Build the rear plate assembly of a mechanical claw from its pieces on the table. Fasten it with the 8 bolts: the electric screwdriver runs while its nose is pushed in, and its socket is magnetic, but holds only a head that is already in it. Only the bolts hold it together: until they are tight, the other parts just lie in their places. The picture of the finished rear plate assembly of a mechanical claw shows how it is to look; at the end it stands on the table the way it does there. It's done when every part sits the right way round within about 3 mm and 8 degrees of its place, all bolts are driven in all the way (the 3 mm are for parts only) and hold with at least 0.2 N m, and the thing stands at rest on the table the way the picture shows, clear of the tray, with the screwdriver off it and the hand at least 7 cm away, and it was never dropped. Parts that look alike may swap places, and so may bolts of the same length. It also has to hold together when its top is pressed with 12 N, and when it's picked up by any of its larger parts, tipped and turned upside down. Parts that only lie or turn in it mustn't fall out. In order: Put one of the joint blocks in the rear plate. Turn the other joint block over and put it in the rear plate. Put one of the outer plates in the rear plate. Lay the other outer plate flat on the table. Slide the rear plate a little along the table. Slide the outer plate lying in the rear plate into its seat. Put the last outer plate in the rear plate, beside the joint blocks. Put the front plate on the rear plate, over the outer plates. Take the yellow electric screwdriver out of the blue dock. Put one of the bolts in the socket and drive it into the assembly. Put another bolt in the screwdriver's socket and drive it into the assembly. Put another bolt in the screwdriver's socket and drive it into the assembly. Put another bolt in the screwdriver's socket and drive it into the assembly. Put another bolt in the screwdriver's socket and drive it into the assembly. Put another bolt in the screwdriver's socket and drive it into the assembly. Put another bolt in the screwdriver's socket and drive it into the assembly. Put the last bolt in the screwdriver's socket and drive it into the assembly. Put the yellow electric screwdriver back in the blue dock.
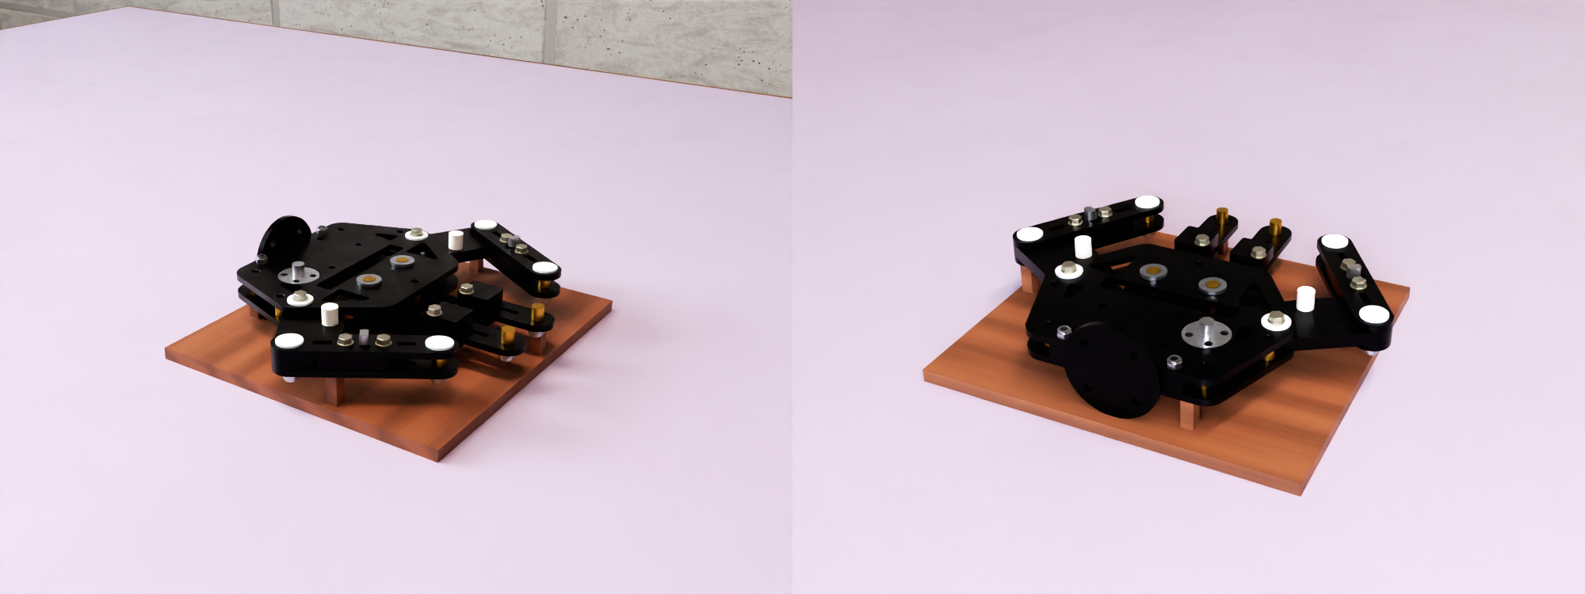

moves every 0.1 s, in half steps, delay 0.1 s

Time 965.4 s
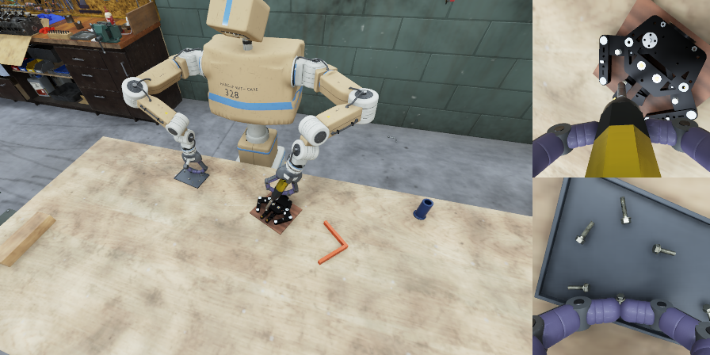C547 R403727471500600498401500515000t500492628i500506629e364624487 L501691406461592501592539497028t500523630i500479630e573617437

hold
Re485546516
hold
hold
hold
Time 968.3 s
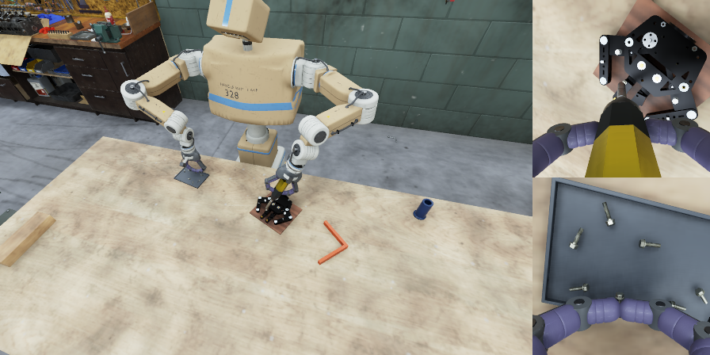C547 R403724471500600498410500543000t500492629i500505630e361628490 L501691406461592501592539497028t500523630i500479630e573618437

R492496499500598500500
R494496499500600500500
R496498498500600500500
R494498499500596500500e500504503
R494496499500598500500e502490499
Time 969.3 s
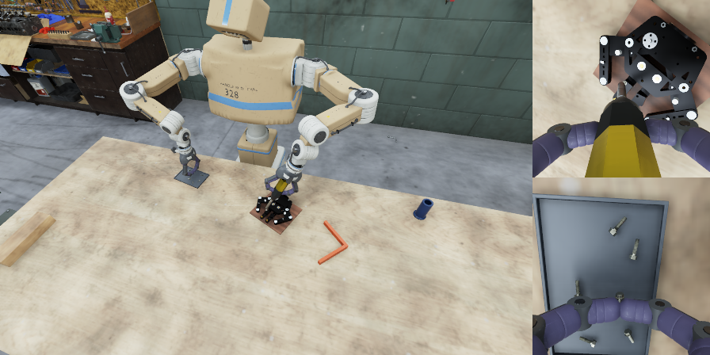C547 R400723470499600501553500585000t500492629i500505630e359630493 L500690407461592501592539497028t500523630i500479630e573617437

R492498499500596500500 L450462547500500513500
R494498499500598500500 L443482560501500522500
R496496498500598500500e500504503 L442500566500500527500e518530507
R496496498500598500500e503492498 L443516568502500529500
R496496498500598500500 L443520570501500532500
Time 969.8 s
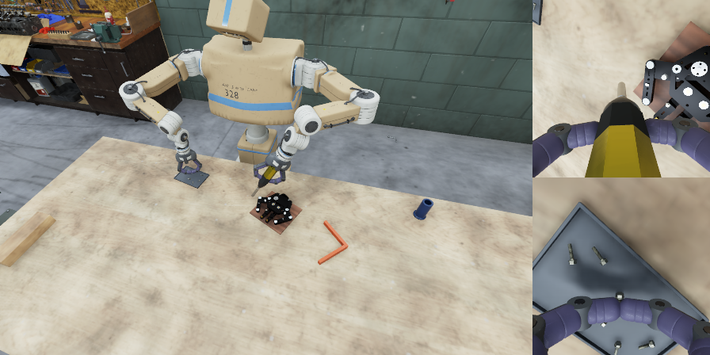C547 R399723469500600501600500503000t500492629i500505630e358629493 L486685420447585501585553497028t500523630i500479630e575621438

R496498501500596500500 L443524570503500530500
R494496499500598500500e497506502 L438526571501500532500
R494496499500596500500e500490497 L437526570500500530500e496562508
R495496496500598500500 L436528571501500532500
R495494496500598497500e495498504 L433526570501500532500
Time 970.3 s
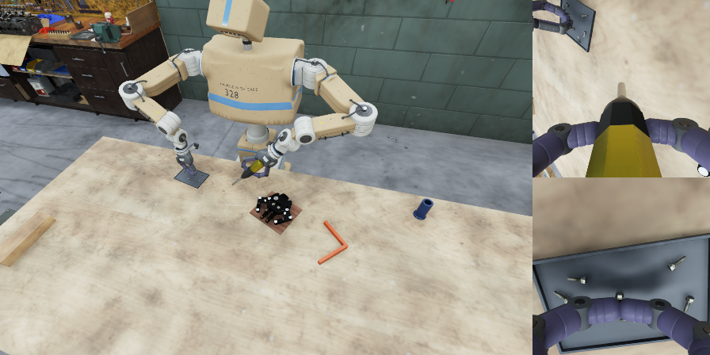C547 R398723467501600501565500424000t500492629i500505630e358629494 L469692438426567502567574498028t500523630i500479630e575637440

R493498500501596494500 L434532572500500530500
R493496500502584489500 L431534574501500532500e469592526
R494496499502560483500 L433532570500500530500
R496498501503534480500 L432532563500500527500
R498498501500514480500i500494496 L431532554500500523500
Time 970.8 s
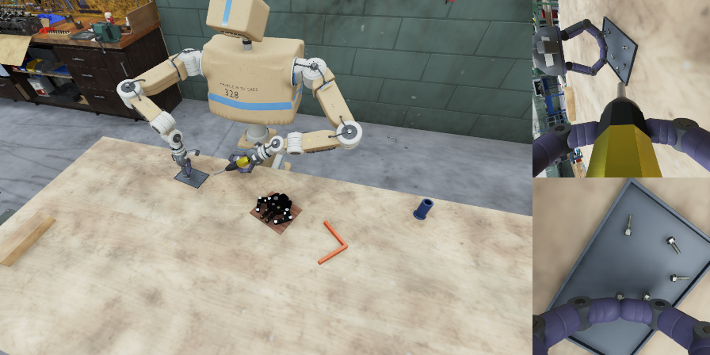C547 R396723466509600500503499400000t500492629i500505630e354631498 L452699454412547503547588499028t500523630i500479630e569656445

R498498501498502481500 L432528539499498516500
R498498501498500481500 L436524528500498510500e438542517
R498496501500500480500 L444520515499500506500
R498496501499500478500 L447520510
R501498502500498483500 L454518505
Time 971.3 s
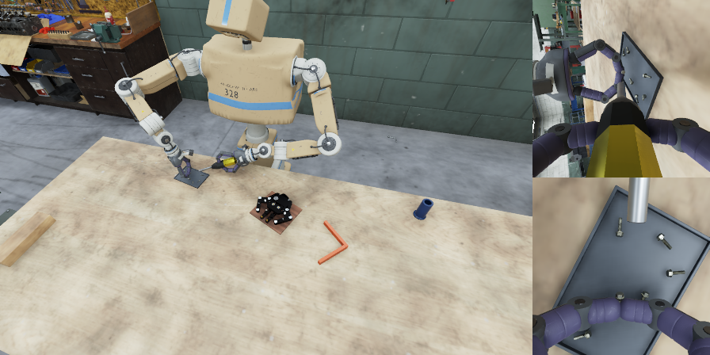C547 R396723466526597499496500400000t500492629i500505630e349632506 L435706463406535503535594499028t500523630i500479630e555670451

R501498502499500488500 L461514504
R504498502500500493500 L475508504
R502498503
L501498502
hold
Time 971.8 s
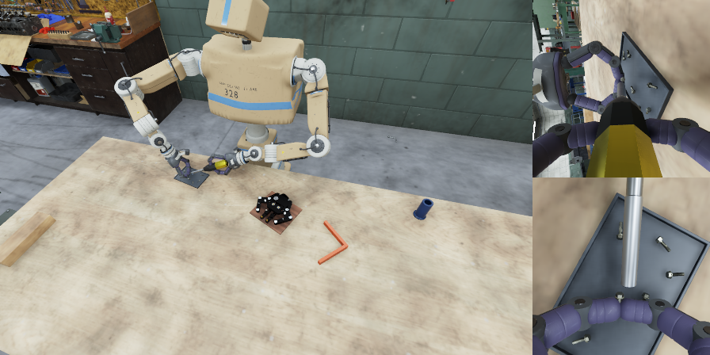C547 R396723466536593499497500400000t500492629i500505630e347633509 L426710464406535503535594499028t500523630i500479630e546673453

hold
hold
Rt500503499
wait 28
Li500523487
hold
hold
hold
hold
hold
hold
hold
hold
hold
hold
hold
hold
hold
hold
hold
hold
hold
hold
hold
hold
hold
hold
hold
hold
hold
L502498503
L500500507
L500500510
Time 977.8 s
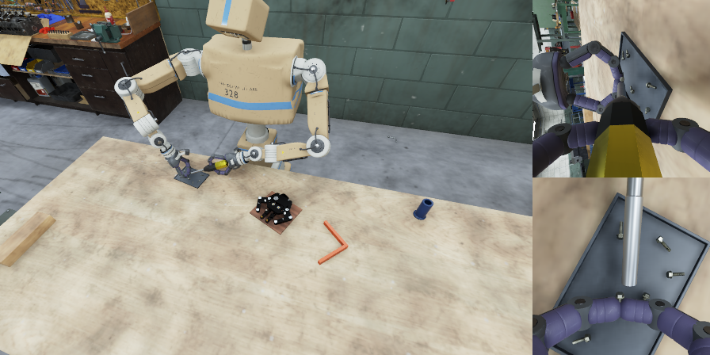C547 R396723466536593499497500400000t500492629i500505630e347633509 L426710464406535503535594499028t500523630i500479630e546674453

L497500510
R501494502 L496498505
Ri500493495 L496498501
L496498501
L496498501
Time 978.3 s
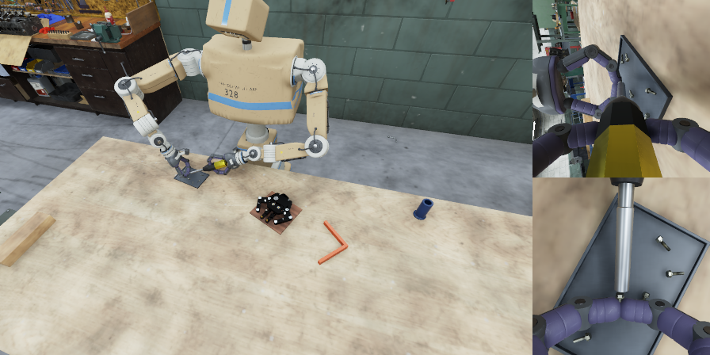C547 R396722466536593499497500400000t500492629i500505630e346633509 L424711465406535503535594499028t500523630i500479630e545674454

L497498502
L497498502
L497498502
L496498501
L496498501
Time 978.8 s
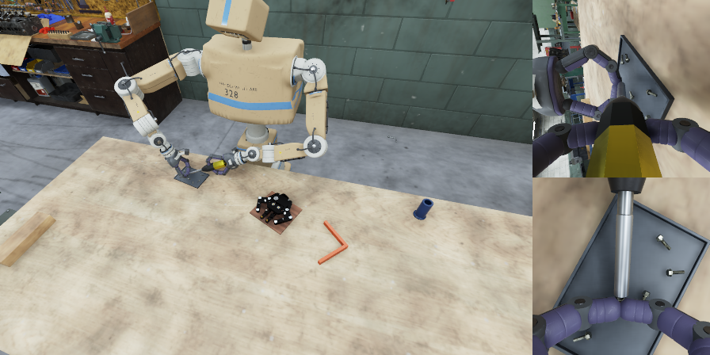C547 R396723466535594499497500400000t500492629i500505630e346633510 L423712465406535503535594499028t500523630i500479630e543675454

L494498502
L492498503
L492498503
L494498502
hold
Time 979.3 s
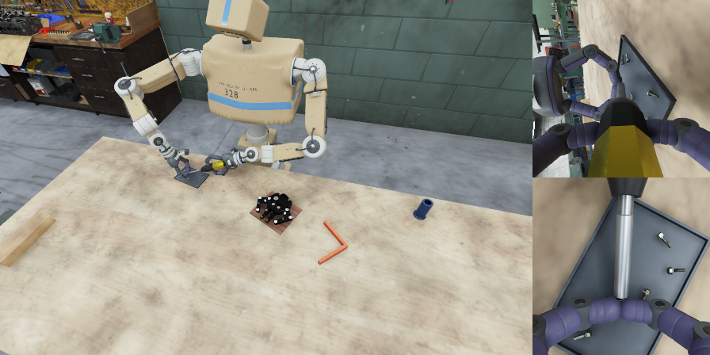C547 R395723466535594499497500400000t500492630i500505630e346633510 L422712465406535503535594499028t500524630i500479629e542675455

hold
R507498500
hold
L504496502
L507494502
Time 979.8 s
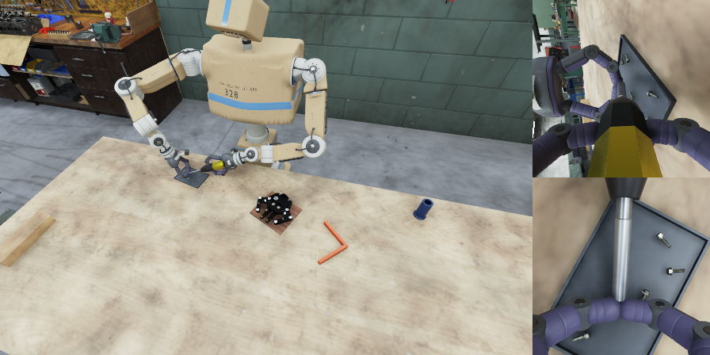C547 R395723466535594499497500400000t500492630i500505630e347633509 L422712465406535503535594499028t500524630i500479629e542675455

L507494502
hold
L503496500
L503496500
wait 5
Rt500504498
Rt500503498i500494496
Rt500502499i500495497
Ri500496497
hold
Rt500501500i500496498
R500498503i500497498
R497500502
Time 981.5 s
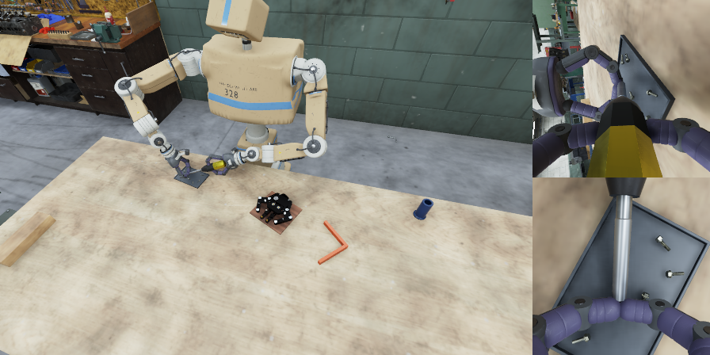C547 R396723466536593499497500400000t500492630i500505630e347633509 L423712465406535503535594499028t500524630i500479630e543675454

R492500503
R490500503
R487502502
R486504501
R486504501i500498499
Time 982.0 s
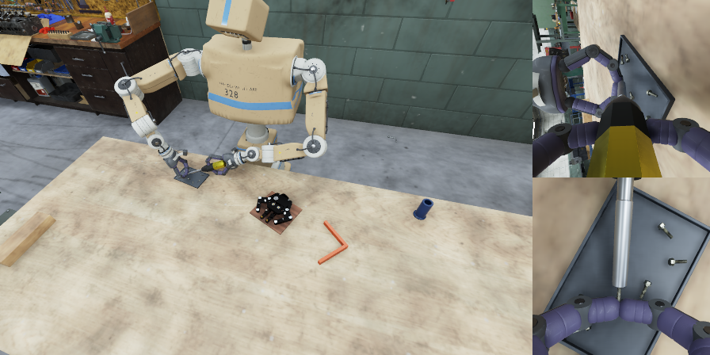C547 R393724466536593499497500400000t500492630i500504629e346634511 L423712465406535503535594499028t500524630i500479630e543675454

R491502502t500501499i500499500
hold
R504496502
hold
hold
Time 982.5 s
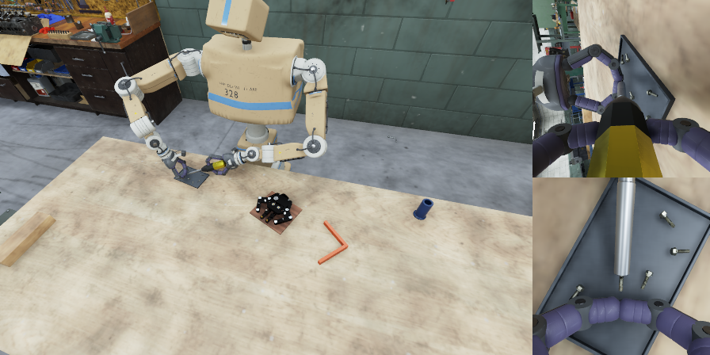C547 R391725467536593499497500400000t500492630i500504629e346634511 L423712465406535503535594499028t500524630i500479630e543675454

R503496500
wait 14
Li500523488
hold
hold
hold
Lt500483490
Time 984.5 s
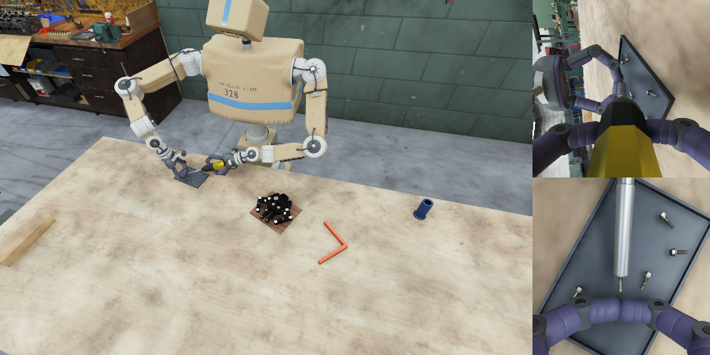C547 R391725466536593499497500400000t500492630i500504629e346634511 L423712465406535503535594499028t500524630i500479630e543675454

hold
hold
hold
hold
hold
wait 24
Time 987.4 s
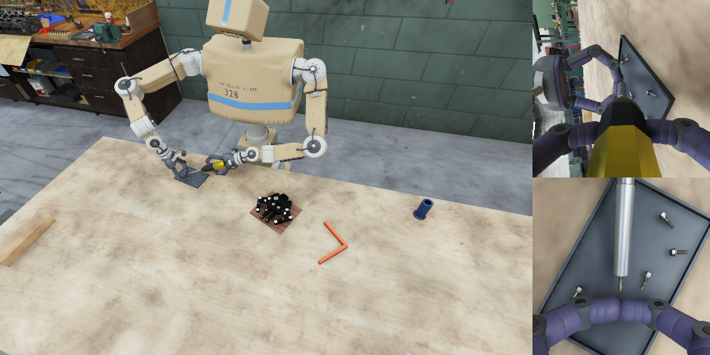C547 R391725466536593499497500400000t500492630i500504629e346634511 L423712465406535503535594499028t500524630i500479630e543675454

hold
Li500523487
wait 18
L508490501
Rt500499500i500502501 L522478499
R504492502498496501500t500497500i500505501 L538466494499500498500
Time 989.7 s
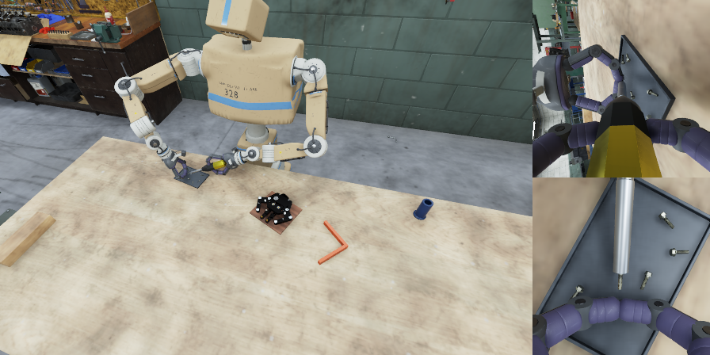C547 R391725466536593499497500400000t500492630i500505630e346634511 L424710465406535503535594499028t500524630i500479630e545674454

R507482502494484502500t500496500i500507501 L552454489501500494500
R511478502488466504500 L559450478500500490500
R516486501480444507500 L565450466498500481500
R520494500477426510500 L566454455498500474500
R521498502476418511500 L565458446499500468500e524402442
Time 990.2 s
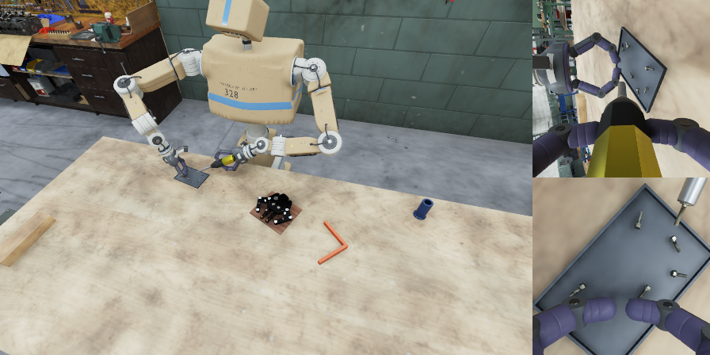C547 R394722467531595500535488407006t500488630i500511631e347632509 L440699458412547502547588498028t500524630i500479630e557661445

R522498503476416511500 L564462442499500466500
R523496500476414511500e519484468 L562462436498500464500
R524496502478414511500 L559462436498500464500
R523496500480416510500 L557466440498500464500
R522498503483412510500 L557468440500498463500
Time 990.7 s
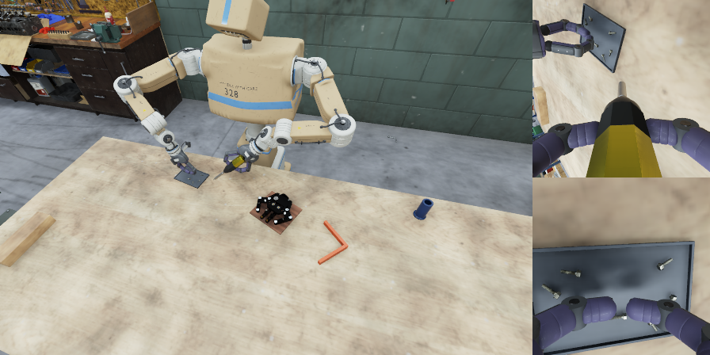C547 R399722467523597501587480455006t500488630i500511631e350629503 L454692444428569502569572497028t500524630i500479630e559641436

R520498500483414510500 L554472439500498463500
R522498499486414511500 L553472438498500464500
R521496502486414511500e530484463 L552472439498500464500t500483491
R524496502487412510500 L552470439498498464500e465432494
R522496503490412510500 L551472442500498463500
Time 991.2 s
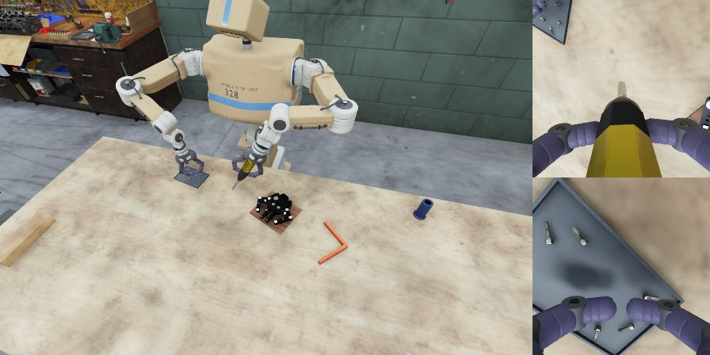C547 R405722467512599501590489541006t500488630i500511631e358625493 L470686426456590501590544497028t500524630i500479630e554619432

R524496499490412510500 L548472441498500464500e451426502
R523502500493412510500 L548484444497500462500e445428506
R523498500496414511500 L547482440497498462500e436428511
R521496502496416511500 L547482440498498464500e429434516
R518496501496426508500 L546488445497498470500e430450517
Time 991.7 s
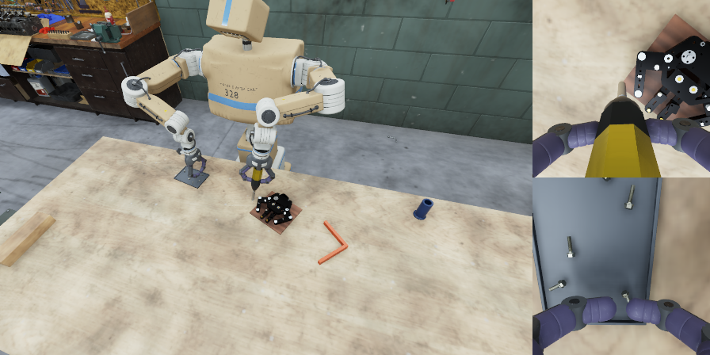C547 R409722467503600501541498591006t500488630i500511631e366622486 L482682412484599500599516497028t500523630i500479630e544604433

R515498504499442506500 L546498451496500475500
R510496503501462504500 L543506460497500482500
L537516472e486506498
R501498502498496501500 L528516484
L515508494499500498500
